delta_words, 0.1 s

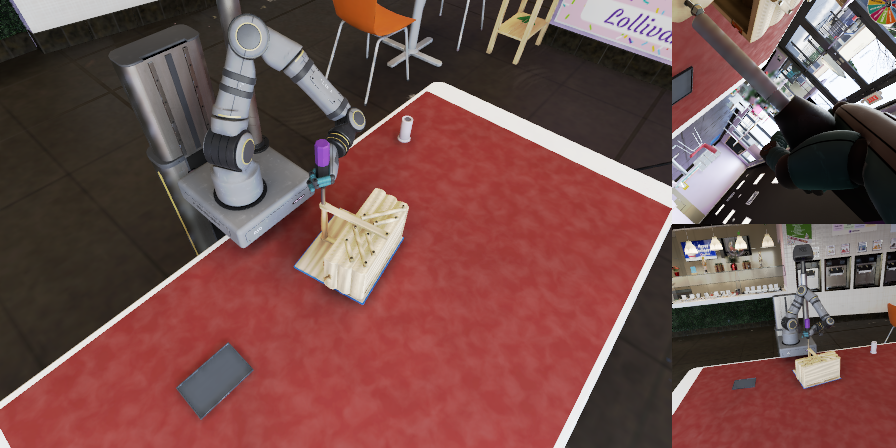R -68 682 655, -88 10 -46, 47 7 -88, 0, tips 31 55 85, 16 29 61, 5 28 60. Base. Camera 946, 1 79 61, 100 -1 0

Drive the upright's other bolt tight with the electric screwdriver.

R down 2 tipaway 0t498506496i502508482m500509486 B500500500
